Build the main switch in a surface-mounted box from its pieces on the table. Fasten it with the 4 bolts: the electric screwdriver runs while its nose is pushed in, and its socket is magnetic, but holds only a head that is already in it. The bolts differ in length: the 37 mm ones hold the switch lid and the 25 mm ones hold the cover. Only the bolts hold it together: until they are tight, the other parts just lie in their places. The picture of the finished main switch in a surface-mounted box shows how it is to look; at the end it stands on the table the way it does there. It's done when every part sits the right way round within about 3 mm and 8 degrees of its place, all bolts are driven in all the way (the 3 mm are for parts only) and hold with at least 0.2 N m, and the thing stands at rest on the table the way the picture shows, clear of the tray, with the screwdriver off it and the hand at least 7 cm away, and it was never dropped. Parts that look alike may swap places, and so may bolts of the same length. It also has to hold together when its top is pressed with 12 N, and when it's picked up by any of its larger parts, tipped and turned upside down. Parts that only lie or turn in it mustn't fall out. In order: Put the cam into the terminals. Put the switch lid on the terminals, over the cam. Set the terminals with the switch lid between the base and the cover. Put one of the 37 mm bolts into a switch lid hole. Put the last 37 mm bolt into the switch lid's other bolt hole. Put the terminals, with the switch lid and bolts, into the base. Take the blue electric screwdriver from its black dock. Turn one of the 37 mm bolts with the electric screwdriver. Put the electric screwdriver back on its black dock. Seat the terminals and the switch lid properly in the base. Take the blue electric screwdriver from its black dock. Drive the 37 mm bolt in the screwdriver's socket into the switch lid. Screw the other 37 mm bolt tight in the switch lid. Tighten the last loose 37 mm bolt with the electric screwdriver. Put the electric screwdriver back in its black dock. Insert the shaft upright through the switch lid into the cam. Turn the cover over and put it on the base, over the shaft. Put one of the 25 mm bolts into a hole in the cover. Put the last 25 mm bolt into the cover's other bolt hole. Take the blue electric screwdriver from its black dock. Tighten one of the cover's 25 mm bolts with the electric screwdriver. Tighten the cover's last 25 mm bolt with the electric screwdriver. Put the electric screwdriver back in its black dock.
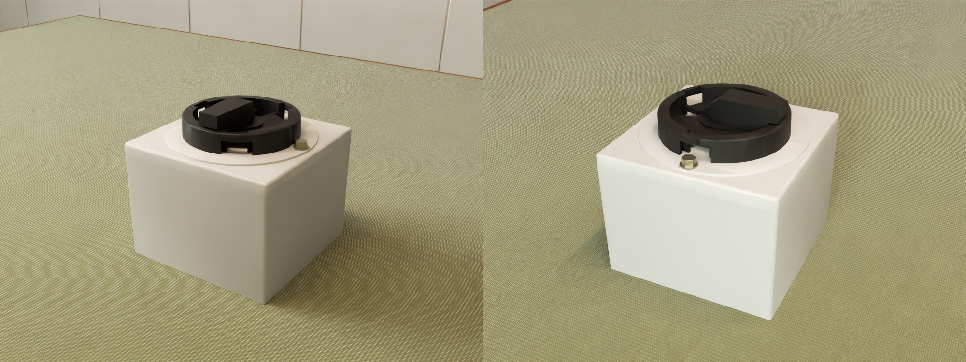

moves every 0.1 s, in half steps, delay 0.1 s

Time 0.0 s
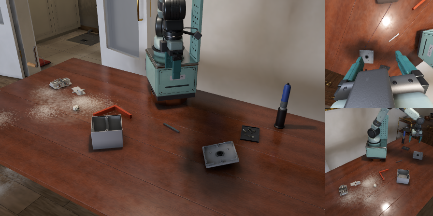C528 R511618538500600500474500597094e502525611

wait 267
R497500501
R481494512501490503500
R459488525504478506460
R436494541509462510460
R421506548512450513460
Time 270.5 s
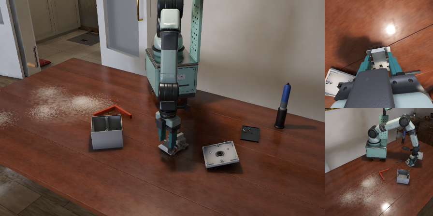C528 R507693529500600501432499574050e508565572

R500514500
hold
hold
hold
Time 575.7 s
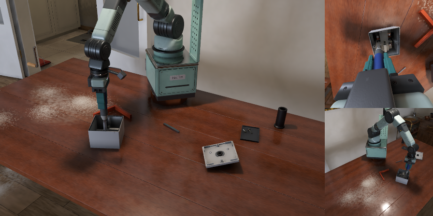C528 R443651539500600500503500600030e472543597

hold
hold
hold
hold
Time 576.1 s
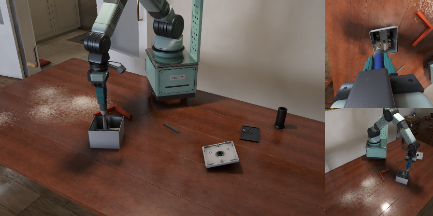C528 R443649539500600501503499600030e472542598

hold
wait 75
R500492506
R498482516
R492480533
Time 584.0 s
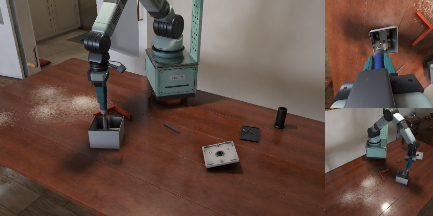C528 R443648540500600501503499600030e472542598

R489486547
R488500555
R491508554500502500500
R490516543
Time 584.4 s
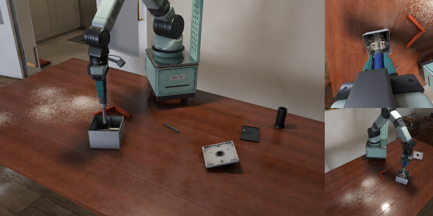C528 R441647551500600500503500600030e472536605

R494520528
R497516514
hold
hold
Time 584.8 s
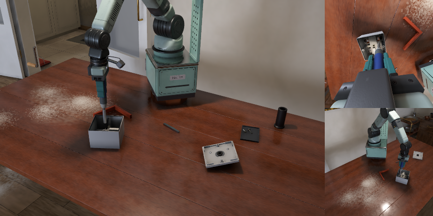C528 R440650554500600500504500600030e471536606

R500498500
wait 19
R502500501
R504502499
R506502500
R509502499
R511504500
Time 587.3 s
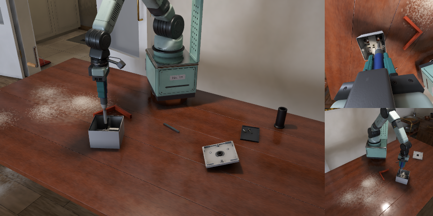C528 R441651555500600501504500600030e472536606

R511504500
R508504501
R507504498
R506506500
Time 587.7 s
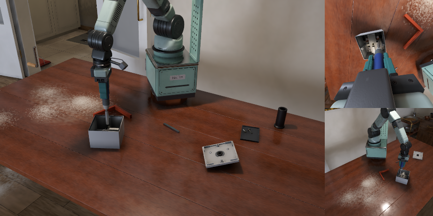C528 R443652554499600500504500600030e472536605

R504508499
R500506500
R500504500
hold
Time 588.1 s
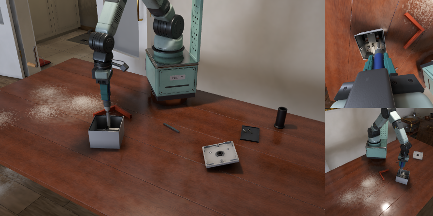C528 R444654554500600501504499600030e472537604

hold
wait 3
R499498497
hold
hold
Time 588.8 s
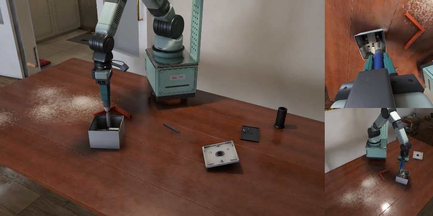C528 R444654554500600500504500600030e472537604

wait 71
R502498501
hold
R503500499
R501502498
R500504500
R500498500
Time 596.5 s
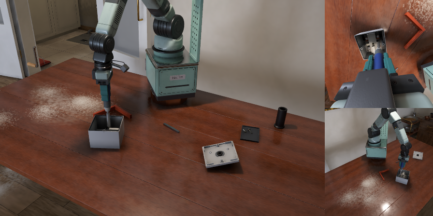C528 R444654554500600501504499600030e472537604

hold
hold
hold
hold
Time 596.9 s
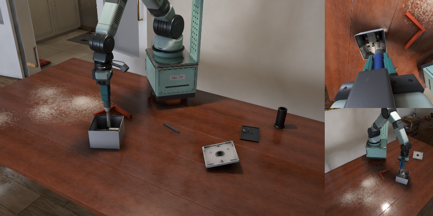C528 R444654554500600500504500600030e472537604

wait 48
R499498502
R497498501
hold
hold
hold
hold
hold
R500500500
R500504500
R500506500
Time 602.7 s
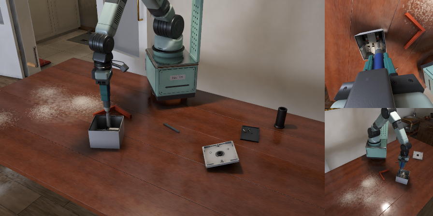C528 R444654554500600501504500600030e472537604

R500510500
hold
hold
hold
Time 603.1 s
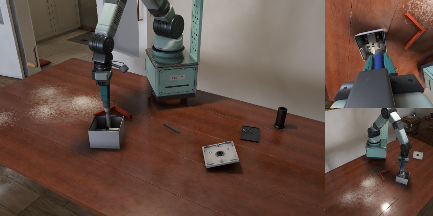C528 R444655554500600501504499600030e472538604

R500506500
hold
hold
R500504500
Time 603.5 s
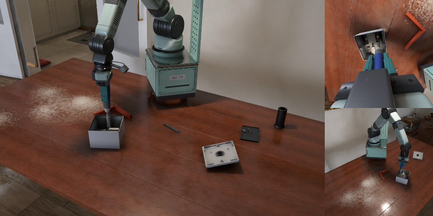C528 R444655554500600501504499600030e472538603

R500506500
hold
R500506500
hold
hold
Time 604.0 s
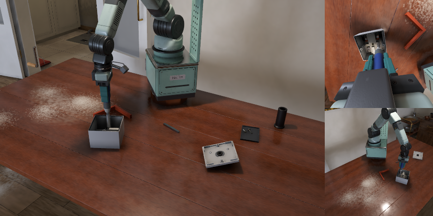C528 R444656554500600501504499600030e471538603

hold
hold
hold
Re512500491
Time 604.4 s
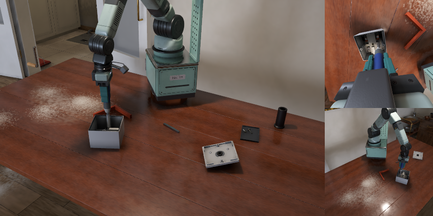C528 R444656554500600501504499600030e471538603

hold
hold
hold
hold
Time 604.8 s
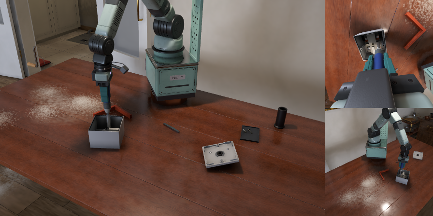C528 R444656554500600501504499600030e473538602

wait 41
R499506502
R499508502
hold
hold
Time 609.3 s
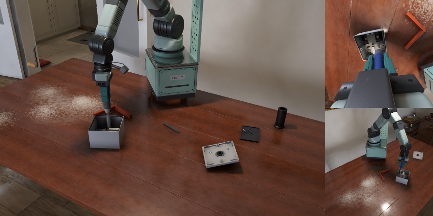C528 R444656554500600500504500600030e473538602

hold
R500506500
hold
hold
